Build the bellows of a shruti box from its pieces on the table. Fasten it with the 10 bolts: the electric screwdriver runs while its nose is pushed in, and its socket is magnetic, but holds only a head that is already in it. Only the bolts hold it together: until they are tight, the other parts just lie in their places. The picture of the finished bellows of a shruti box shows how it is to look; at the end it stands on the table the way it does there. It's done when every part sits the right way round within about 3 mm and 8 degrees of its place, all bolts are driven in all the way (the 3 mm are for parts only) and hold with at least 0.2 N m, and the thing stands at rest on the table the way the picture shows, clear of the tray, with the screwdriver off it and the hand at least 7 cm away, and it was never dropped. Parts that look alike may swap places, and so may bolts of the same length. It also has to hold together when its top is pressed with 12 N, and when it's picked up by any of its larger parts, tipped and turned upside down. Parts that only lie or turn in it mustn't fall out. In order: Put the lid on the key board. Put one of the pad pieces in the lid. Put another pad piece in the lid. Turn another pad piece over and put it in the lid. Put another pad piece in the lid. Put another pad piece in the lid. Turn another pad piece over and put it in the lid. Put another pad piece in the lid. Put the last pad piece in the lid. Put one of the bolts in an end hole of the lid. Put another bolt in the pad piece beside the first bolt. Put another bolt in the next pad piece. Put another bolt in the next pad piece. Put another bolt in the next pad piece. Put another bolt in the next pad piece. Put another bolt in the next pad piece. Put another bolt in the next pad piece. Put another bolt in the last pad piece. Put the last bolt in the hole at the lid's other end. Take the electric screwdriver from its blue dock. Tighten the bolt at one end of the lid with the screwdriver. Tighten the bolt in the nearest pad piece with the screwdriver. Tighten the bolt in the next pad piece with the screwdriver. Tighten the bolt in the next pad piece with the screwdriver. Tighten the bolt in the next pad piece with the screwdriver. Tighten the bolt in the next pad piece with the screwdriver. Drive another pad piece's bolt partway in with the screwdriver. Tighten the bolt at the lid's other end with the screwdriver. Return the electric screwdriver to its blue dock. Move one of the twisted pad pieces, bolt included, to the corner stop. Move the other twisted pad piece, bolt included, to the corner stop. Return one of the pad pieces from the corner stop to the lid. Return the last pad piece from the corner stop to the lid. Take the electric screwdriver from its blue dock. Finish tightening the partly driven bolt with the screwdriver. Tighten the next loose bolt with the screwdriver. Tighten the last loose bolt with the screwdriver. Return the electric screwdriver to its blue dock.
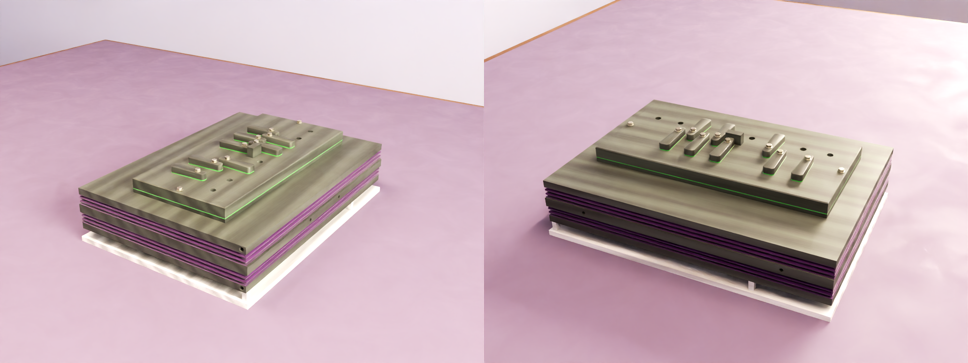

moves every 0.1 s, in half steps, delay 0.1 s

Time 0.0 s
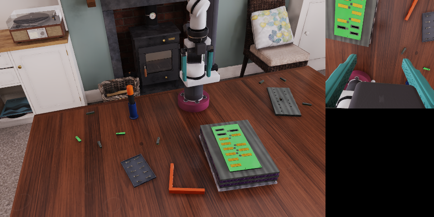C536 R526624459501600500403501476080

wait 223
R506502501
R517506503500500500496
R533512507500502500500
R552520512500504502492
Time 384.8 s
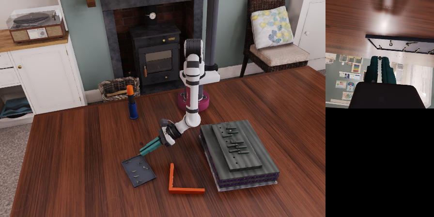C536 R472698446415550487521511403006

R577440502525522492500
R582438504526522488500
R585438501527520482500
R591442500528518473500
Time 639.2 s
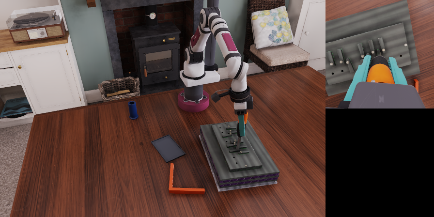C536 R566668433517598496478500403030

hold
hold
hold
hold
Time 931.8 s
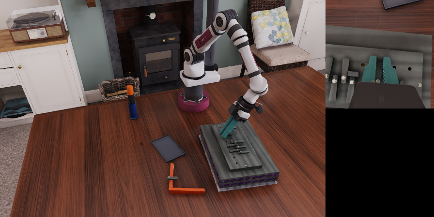C536 R552691454453588494487500599011

hold
R502502500
hold
hold
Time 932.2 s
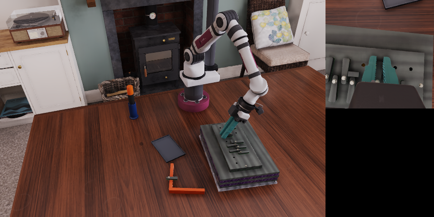C536 R553691454453588494487500599011

hold
hold
hold
hold
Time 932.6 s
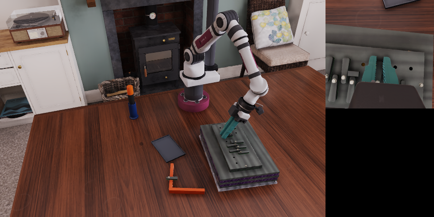C536 R553691454453588494487500599011

hold
hold
hold
hold
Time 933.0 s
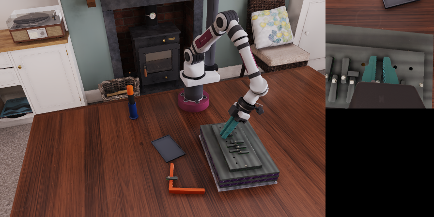C536 R553691454453588494487500599011

hold
hold
hold
hold
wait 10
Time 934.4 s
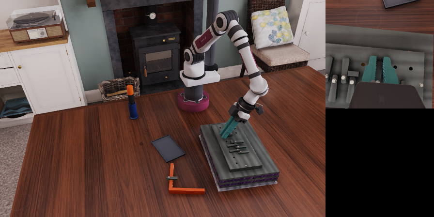C536 R553691454453588494487500599011

hold
hold
hold
hold
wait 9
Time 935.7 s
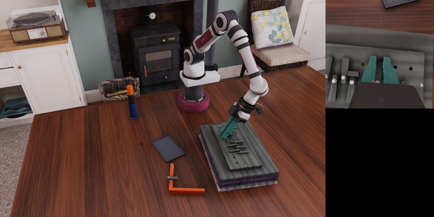C536 R553691454453588494487500599011

hold
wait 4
R498500500
hold
hold
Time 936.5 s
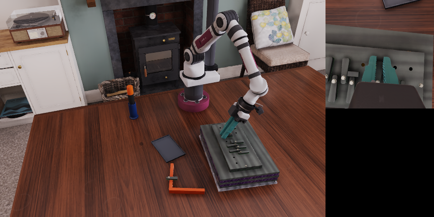C536 R552691454453588494487500599011

hold
hold
hold
hold
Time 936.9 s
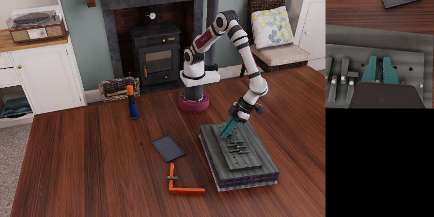C536 R552691454453588494487500599011

hold
hold
hold
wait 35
R500502500500500500515
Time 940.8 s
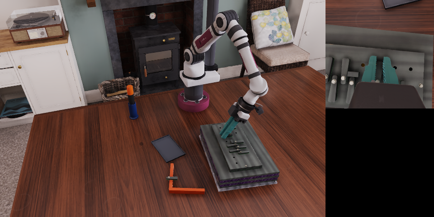C536 R552691454453588494487500599011

R500502500500500500506
R500500500
hold
hold
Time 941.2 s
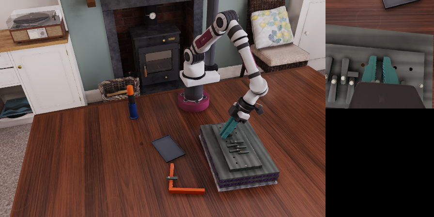C536 R552691454453588494487500599017

hold
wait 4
R500496500500500500505
R500490500
R500482500
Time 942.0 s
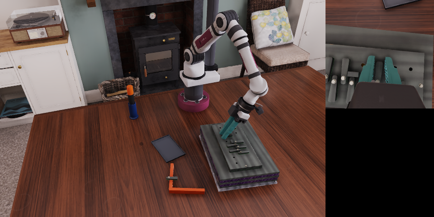C536 R552690454453588494487500599022

R502478500
R502476498
R500478498
R498484498
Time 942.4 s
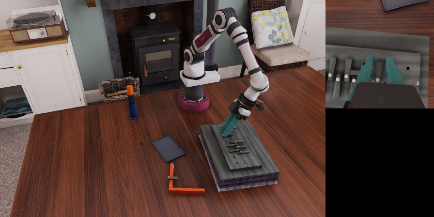C536 R553686453453588494487500599022

R498492500500500500504
R500496500
hold
hold
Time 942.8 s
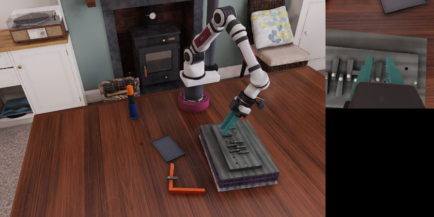C536 R553684453454588494487500599026

R500500500500500500497
hold
hold
hold
hold
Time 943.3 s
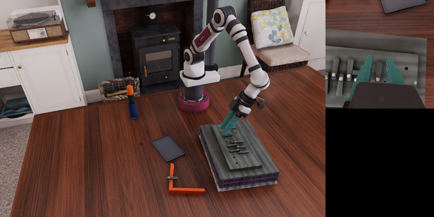C536 R553684453454588494487500599023

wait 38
R500496500502500500500
R498490498504496499500
R491484493510490498500
R486482488517482495500
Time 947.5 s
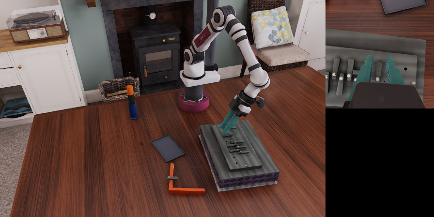C536 R552682453454589496484496599023

R481482485525472492500
R477484481531466491500
R474490478533462489500
R472494476532460485500
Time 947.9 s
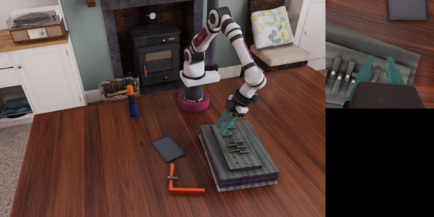C536 R547679449461592505460478589023

R472498476530456483500
R472498476527454482500
R470498474527454478500
R470498474525454476500
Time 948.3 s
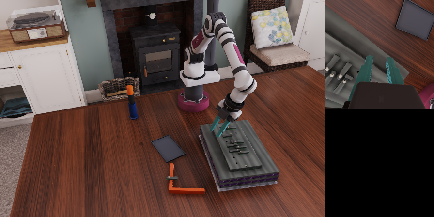C536 R541678443472595515430469564023

R470502476520452473500
R470504476518450471500
R468504475514450472500
R465506473512448470500
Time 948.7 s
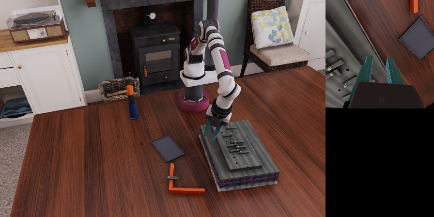C536 R535679438486597521407480530023

R465508473507446469500
R467508473503446467500
R470510474499444466500
R470514474494444464500
